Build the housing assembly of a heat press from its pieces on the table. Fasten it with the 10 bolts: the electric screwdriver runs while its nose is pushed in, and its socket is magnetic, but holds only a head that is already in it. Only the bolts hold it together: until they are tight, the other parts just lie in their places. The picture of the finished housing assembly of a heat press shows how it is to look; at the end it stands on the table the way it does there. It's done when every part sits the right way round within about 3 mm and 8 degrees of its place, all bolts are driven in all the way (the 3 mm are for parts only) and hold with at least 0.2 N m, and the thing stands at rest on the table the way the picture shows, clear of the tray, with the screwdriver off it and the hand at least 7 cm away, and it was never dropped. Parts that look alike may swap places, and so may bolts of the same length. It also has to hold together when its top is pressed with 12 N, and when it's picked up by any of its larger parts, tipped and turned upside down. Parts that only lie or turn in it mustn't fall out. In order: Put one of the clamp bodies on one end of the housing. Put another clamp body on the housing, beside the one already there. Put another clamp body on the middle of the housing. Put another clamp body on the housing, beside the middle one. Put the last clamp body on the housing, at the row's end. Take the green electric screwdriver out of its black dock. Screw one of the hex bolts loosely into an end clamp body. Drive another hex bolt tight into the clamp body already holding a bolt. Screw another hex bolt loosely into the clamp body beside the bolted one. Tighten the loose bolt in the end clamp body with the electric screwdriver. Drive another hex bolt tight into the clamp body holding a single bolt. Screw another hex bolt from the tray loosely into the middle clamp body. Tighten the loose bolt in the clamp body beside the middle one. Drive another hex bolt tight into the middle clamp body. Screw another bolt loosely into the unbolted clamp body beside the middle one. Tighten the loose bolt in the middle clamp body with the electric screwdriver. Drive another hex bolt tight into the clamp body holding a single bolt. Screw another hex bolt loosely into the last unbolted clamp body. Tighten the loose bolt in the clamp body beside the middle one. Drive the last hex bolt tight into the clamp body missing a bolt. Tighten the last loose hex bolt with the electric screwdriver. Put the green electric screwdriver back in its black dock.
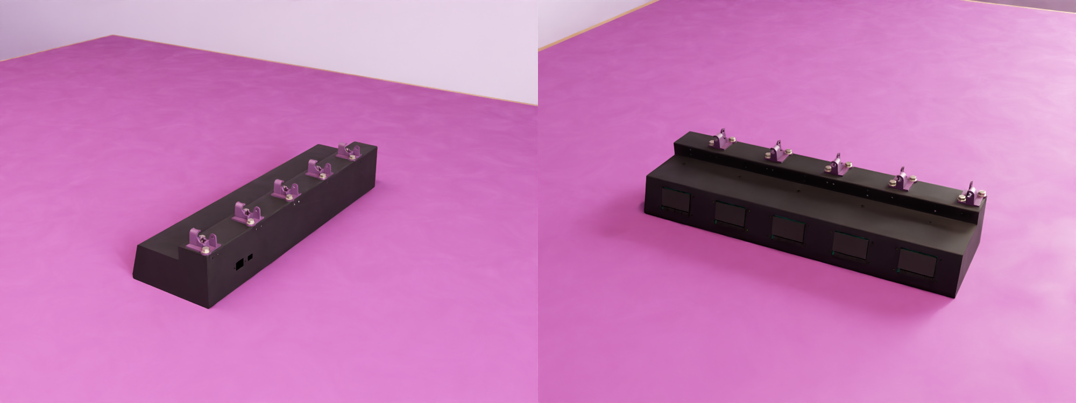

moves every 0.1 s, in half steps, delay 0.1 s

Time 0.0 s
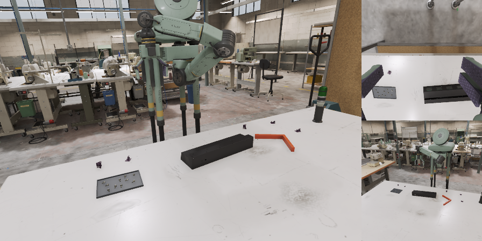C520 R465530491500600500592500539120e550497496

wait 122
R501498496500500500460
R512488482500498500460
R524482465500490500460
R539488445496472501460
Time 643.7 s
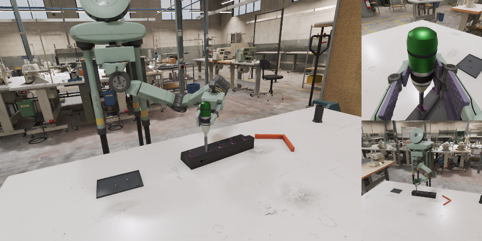C520 R519559417464532412407499537036e496576540

hold
R498500500
hold
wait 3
Re497506494
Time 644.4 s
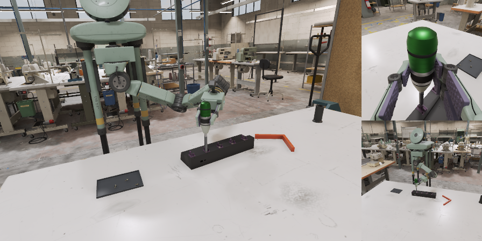C520 R519559417464532412407499537036e495576540

hold
hold
hold
R500502500
R500504500
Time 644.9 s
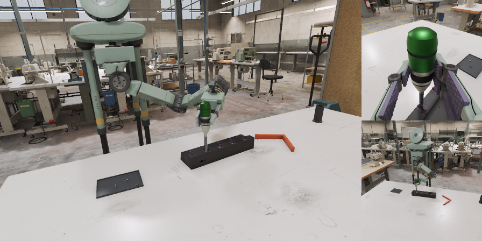C520 R519559417464532412407499537036e495577539

R500506500
R500508500
R500508500
R500508500
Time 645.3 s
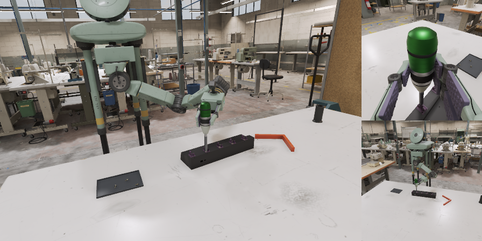C520 R519559417464531412407499537036e495577540

hold
hold
R502506498
hold
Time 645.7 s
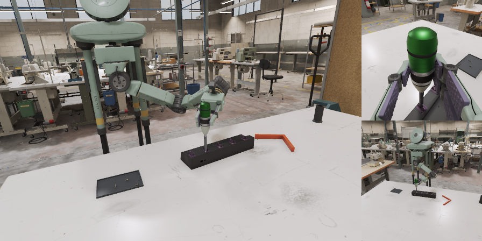C520 R519560417464531412407498537036e495577540

hold
R502508498
hold
hold
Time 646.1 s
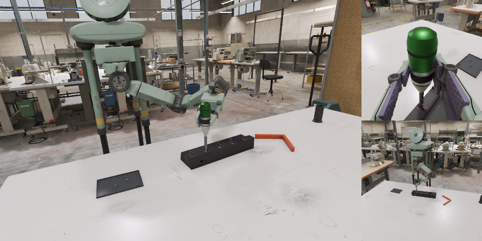C520 R519560417464532412407498537036e495577540

hold
hold
hold
R502506498
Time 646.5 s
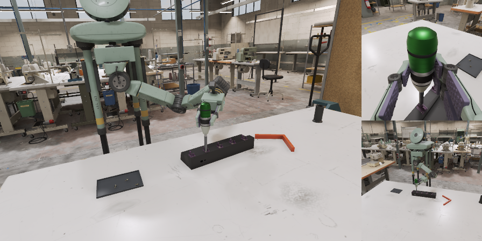C520 R519560417464532412407498537036e495577540

R502502498
R500498498
R500498498
hold
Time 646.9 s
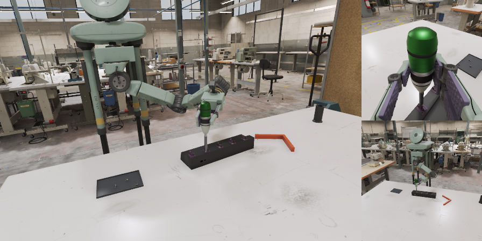C520 R519559417464532412407499537036e495577539

hold
hold
hold
hold
R500500500
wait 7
R500498498
hold
hold
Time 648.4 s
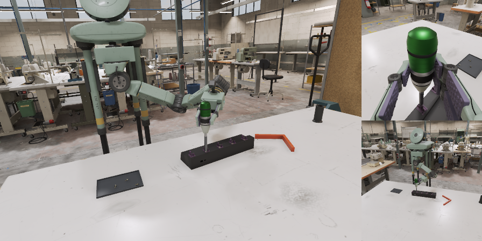C520 R519559417464532412407499537036e495577539

hold
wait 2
R500500502
hold
hold
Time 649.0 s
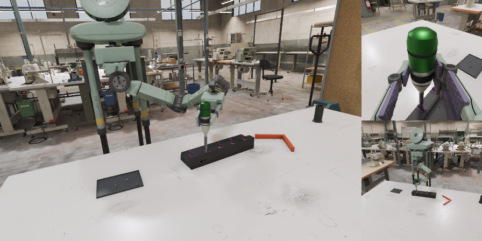C520 R519559417464532412407499537036e495577539

R502500500
hold
R502500498
R500500498
R498500498
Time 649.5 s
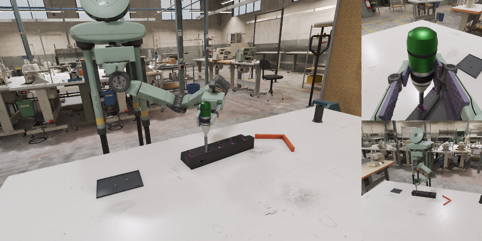C520 R519559417464532412407499537036e495576539

hold
R496498501
R496498502
R499498504
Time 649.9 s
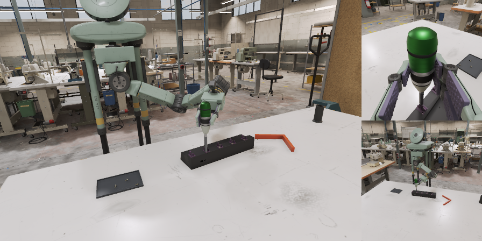C520 R519559416464532412407499537036e495577539

R501500504
R502500504
R502500502
R504500499
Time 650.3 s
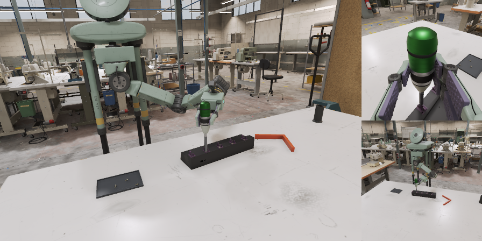C520 R519559417464531412407499537036e495577540

hold
R502498498
R500498498
R498498500
